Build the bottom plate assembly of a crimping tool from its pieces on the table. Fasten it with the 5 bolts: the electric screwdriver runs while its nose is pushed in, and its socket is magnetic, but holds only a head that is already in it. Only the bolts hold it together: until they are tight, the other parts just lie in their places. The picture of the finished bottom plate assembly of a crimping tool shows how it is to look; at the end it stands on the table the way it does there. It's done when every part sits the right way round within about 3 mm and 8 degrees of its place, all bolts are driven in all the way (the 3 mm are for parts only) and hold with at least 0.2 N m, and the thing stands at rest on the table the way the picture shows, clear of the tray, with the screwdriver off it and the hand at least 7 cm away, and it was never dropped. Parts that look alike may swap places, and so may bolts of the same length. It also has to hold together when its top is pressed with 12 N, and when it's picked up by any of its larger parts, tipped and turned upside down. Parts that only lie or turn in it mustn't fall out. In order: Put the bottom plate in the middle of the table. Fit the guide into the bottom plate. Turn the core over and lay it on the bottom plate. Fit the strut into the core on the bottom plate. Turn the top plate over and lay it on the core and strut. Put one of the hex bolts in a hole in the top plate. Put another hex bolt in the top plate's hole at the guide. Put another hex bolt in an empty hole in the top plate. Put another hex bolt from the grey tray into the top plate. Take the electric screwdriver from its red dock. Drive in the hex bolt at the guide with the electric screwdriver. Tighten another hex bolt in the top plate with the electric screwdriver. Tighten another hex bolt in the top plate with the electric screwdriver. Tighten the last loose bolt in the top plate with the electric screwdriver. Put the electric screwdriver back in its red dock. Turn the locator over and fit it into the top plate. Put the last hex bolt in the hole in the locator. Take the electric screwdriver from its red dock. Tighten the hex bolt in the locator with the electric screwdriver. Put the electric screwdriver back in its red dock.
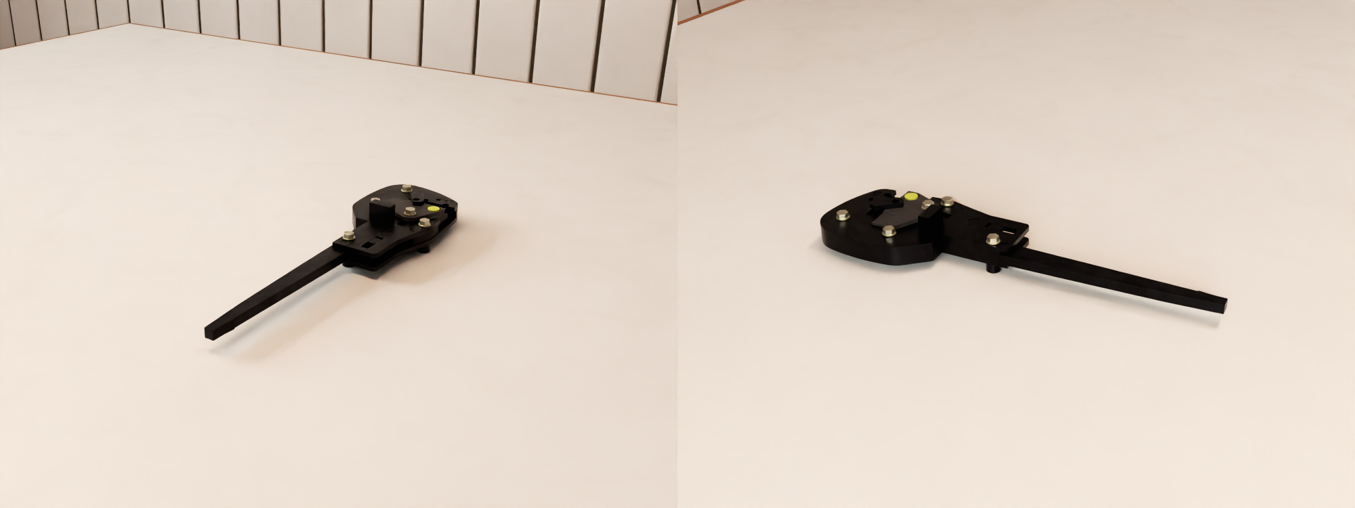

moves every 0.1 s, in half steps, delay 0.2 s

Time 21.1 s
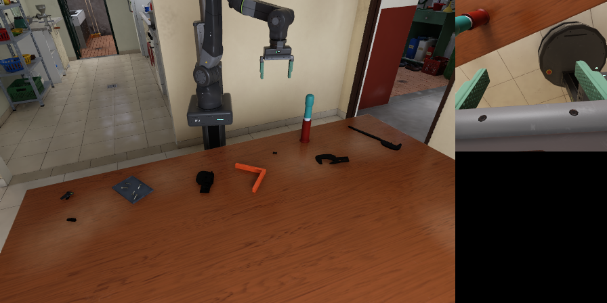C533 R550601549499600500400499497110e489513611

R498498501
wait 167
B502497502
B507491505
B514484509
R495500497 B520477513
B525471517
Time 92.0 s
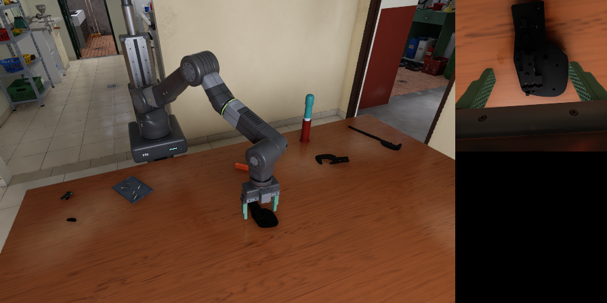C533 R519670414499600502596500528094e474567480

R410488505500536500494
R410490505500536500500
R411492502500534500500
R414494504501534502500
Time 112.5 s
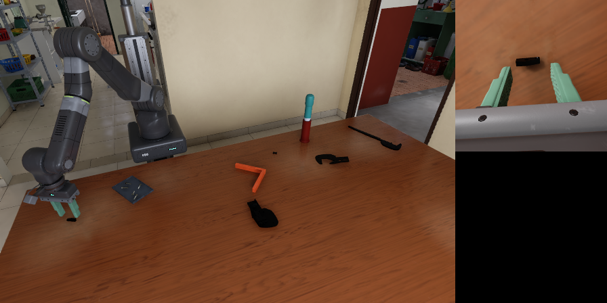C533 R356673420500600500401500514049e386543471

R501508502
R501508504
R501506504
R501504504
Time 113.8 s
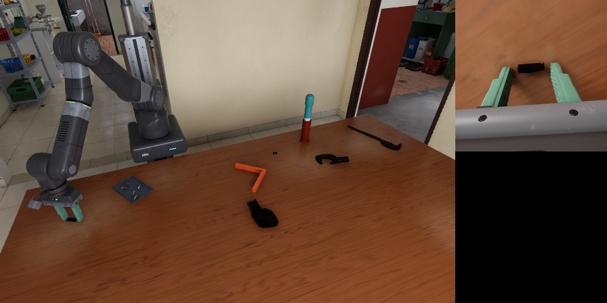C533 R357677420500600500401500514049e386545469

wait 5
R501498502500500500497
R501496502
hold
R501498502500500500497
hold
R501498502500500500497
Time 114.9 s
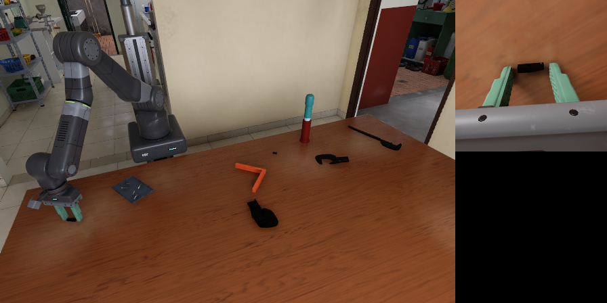C533 R357677420500600501401500514046e386545469

hold
R501498502500500500497
hold
R501498502501500502497
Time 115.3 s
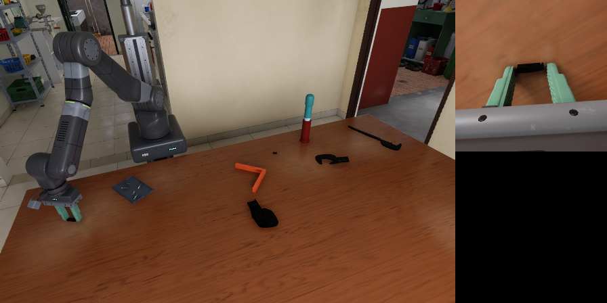C533 R357677420501600501401500514040e386545469

hold
R502498501500500500497
hold
R501498502500500500497
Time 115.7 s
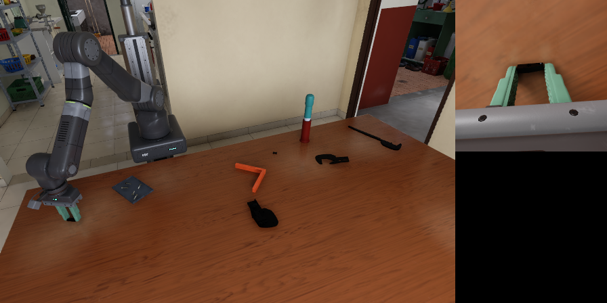C533 R357677420500600501401500514034e386545469

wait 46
R501498502502498499500
R501496502508496498500
R501494502516492498500
R501494504522488498500
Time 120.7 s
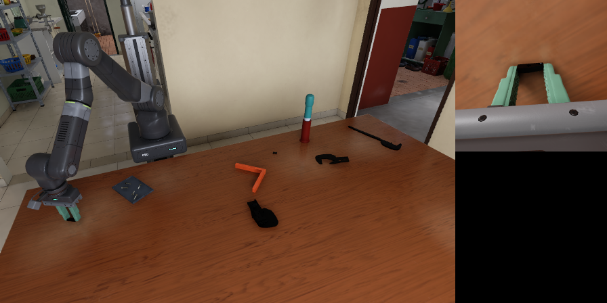C533 R357677420500600502401500513031e386546468

R501494502527484499500
R499494502531484500500
R499494502532484501500
R501494502532484501500
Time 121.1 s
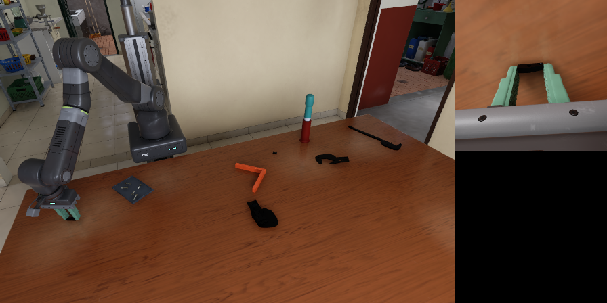C533 R357676420501598518400500505031e386550465

R501496502532484501500
R501496502530484502500
R501496502530482504500
R501498502531482506500
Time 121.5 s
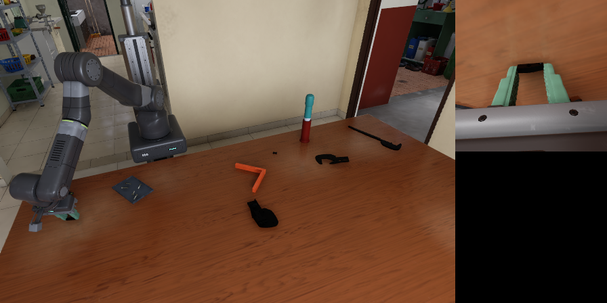C533 R357675420497591541400500492031e387559458

R501500502531484506500
R501500502531484506500
R501498502531484508500
R501498502529484508500
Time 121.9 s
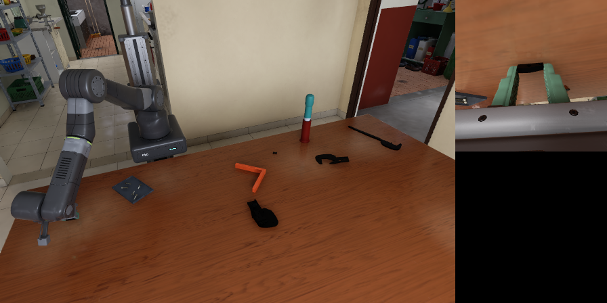C533 R356675420487579560402500479031e390570451

R501500502526484509500
R501502502521488509500
R499500502514492504500
R499500502509496502516
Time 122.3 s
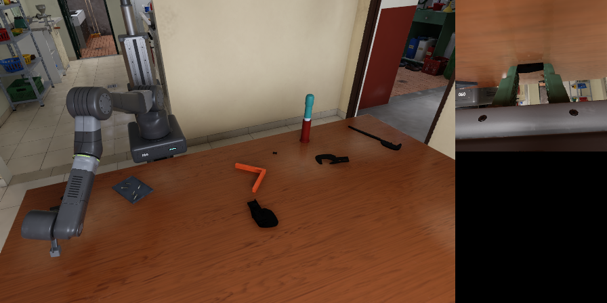C533 R356675420474562574406500467031e394581445

R501500502505498503500
hold
hold
R501498502
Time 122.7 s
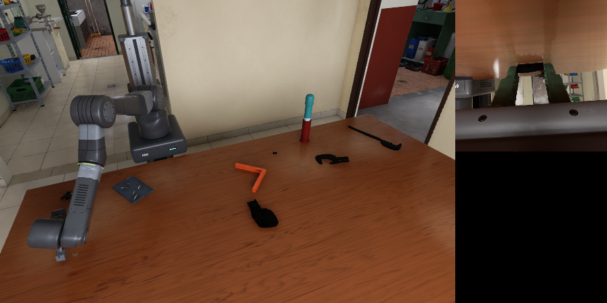C533 R356675420470555578407500464042e396586444

hold
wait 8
R501490502498500499500
R501482502
R501482502489500497500
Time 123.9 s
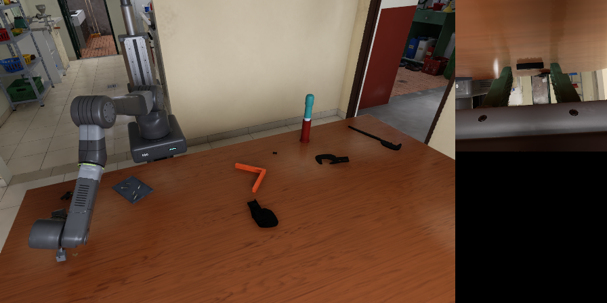C533 R356675420470555578407500463047e396586444

R502488501479500491500
R502494499472500489500
R502500499468500488500
R502500499467500486500
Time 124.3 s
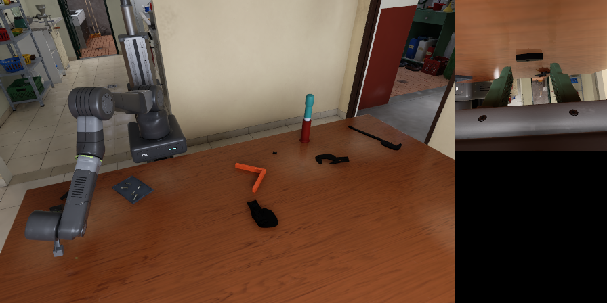C533 R356673420472563572407500463047e395578446

R502498499465500485500
R502500499465500485500
R504500499465500487500
R503500497465500487500
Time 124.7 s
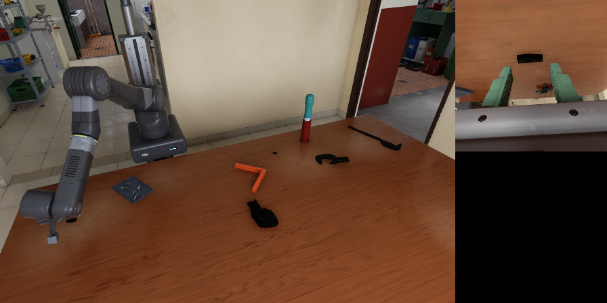C533 R356673419479582554407501463047e393565453

R503498497465500487500
R503496497465500487500
R503496497467500486500
R501496498469500486500
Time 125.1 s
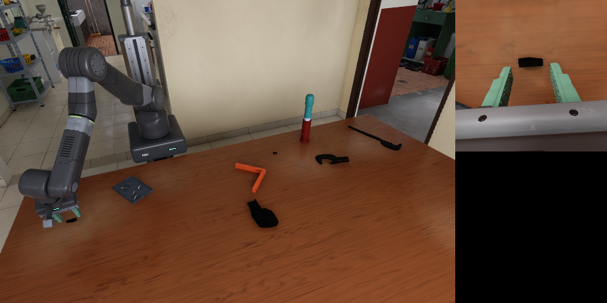C533 R357673418488595531407500463047e391553461

R501496498471500487500
R502496499477500492500
R504498499486500496500
R504498499493500498500
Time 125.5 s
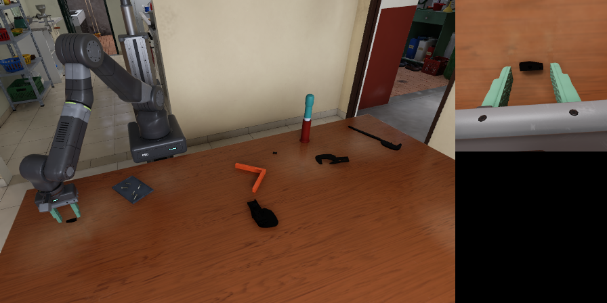C533 R357673417498600507407501463047e387546468

R500498500
hold
hold
hold
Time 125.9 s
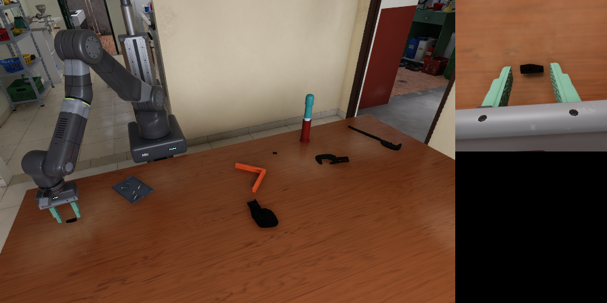C533 R357673417501600500407501463047e387544470

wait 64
R501502502
R501506502
R501506502500502500500
R500504500
R501506502
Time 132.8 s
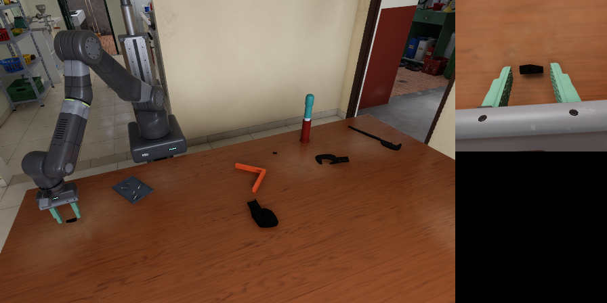C533 R357674417501600501407501463047e387545469

R501508502
R501506502
R501504502
R501504504
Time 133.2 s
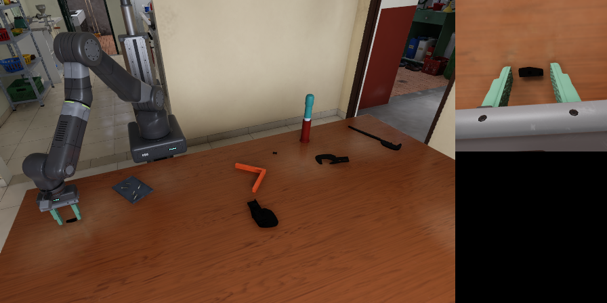C533 R357676417501600501407501464047e386546468

R501504504
R501502502
R501502502
hold
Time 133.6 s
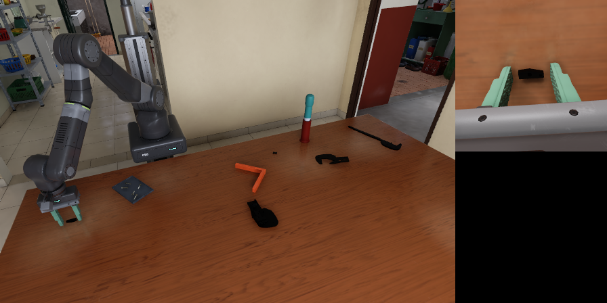C533 R357677417501600501407501464047e386546468

R501498502
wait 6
R502496501
R502492501500500500497
R501492502
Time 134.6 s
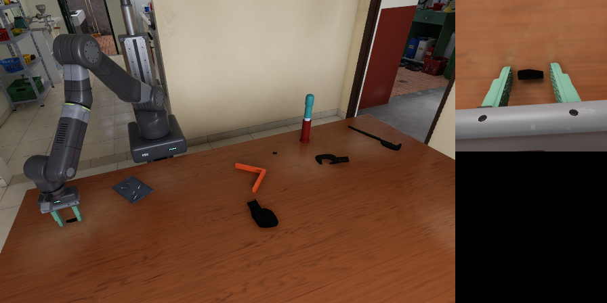C533 R357677417501600501407501464047e386547467

hold
R501498502
R501498502500500500497
hold
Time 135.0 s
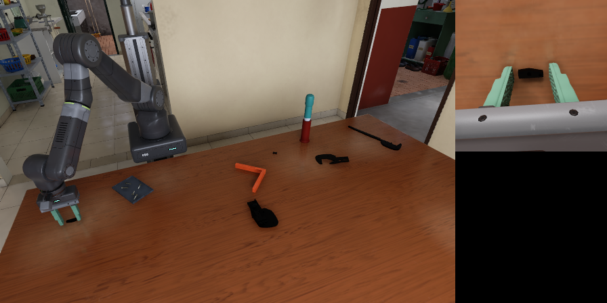C533 R357676417501600501407501464044e386546468

R501498502500500500497
hold
R502498501500500500497
hold
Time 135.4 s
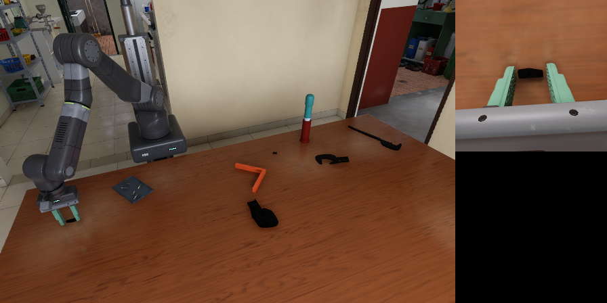C533 R357676417501600501407501464038e386546468

R501498502498500501497
hold
R501498502500500500497
hold
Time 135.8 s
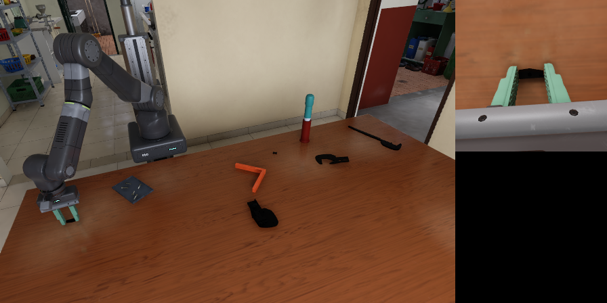C533 R357676417501600500407501464032e386546468

R501498502500500500497
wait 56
R503488503
R507476504500502500500
R528466503500508500500
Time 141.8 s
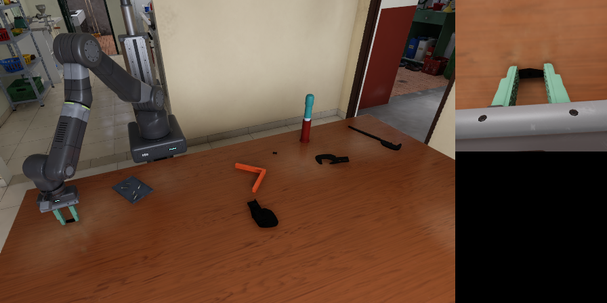C533 R357676417501600501407501464032e386546468

R554462499500514500500
R579466499500522500500
R593472499500526500500
R598478501499528498500
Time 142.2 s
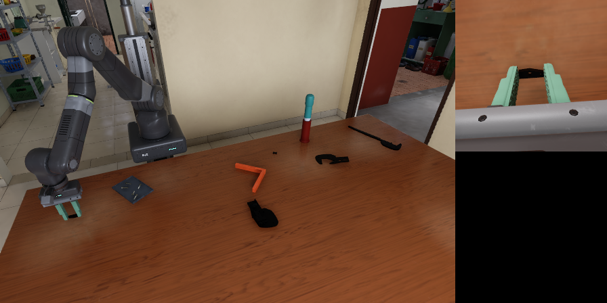C533 R363670417501600501405501469032e391542471

R599482503499530498500
R601486503500530500500
R600490501500528500500
R596494502499528498500
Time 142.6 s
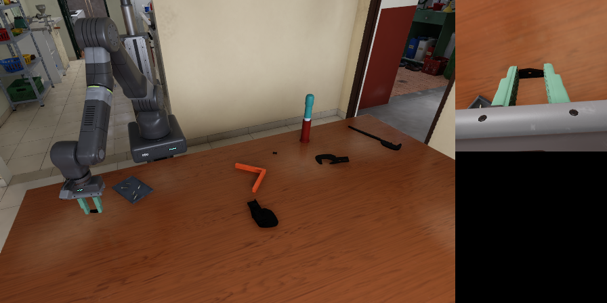C533 R384665416500600500400500491032e403537475

R594498502499530498500
R598498499499530498500
R601498498499530498500
R602500500500530500500
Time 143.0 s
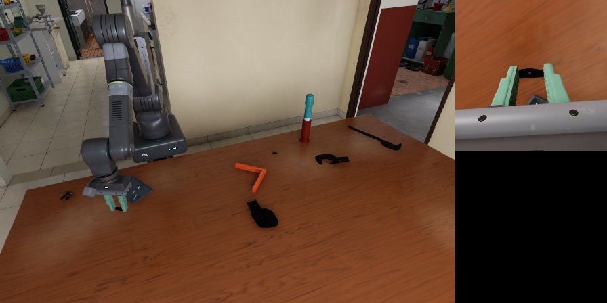C533 R406664416500600500401500513032e414535477

R602500502500528500500
R600500501499528498500
R598498501499530498500
R598500501499530498500
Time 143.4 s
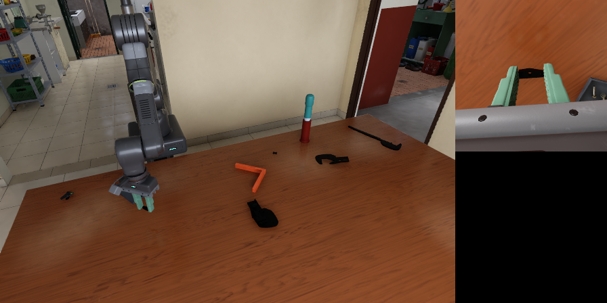C533 R429664416499600500406499535032e427537478

R598500501499530498500
R598500499500530500500
R598498499500528500500
R598496499499528498500
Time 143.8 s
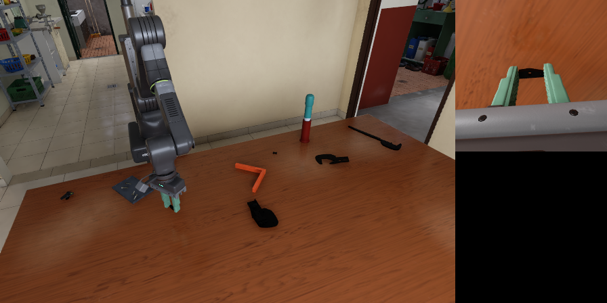C533 R451664416500600500417500556032e438539480

R594496501499530498500
R594496502499530498500
R596500502499530498500
R598500501500530500500
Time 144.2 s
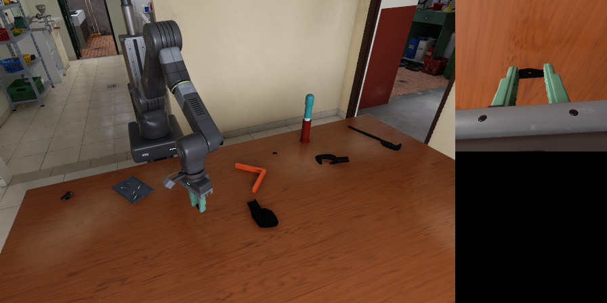C533 R472664416499600500432500573032e449543481

R599502499500528500500
R599506499498528499500
R594508501498528499500
R581512500499526498500
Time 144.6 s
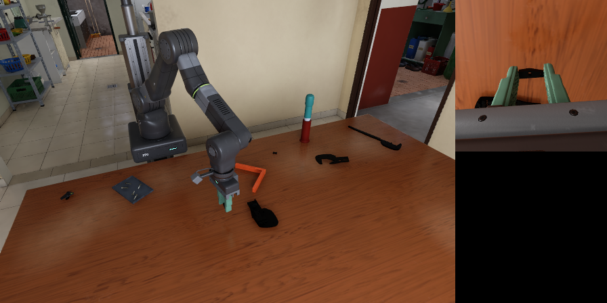C533 R495664416498600500450499587032e460551482

R565516500499520498500
R535520498499510498500
R508518500
R496510499
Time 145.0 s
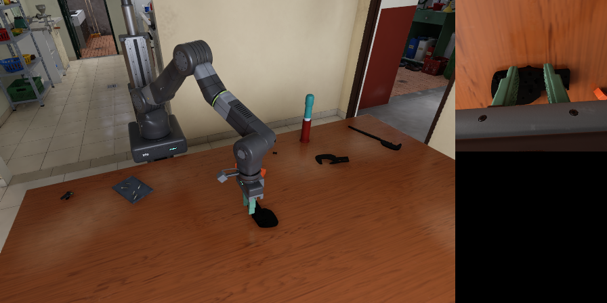C533 R513667416498600499468500595032e470560482

R496502501500500500500
hold
hold
hold
